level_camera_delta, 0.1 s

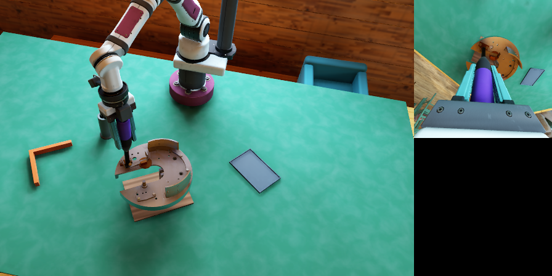R -157 813 641, 10 99 -12, 76 0 65, 35. Camera 1042, 6 77 63, 100 -7 0

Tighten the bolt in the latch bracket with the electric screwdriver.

R501508500500500499465
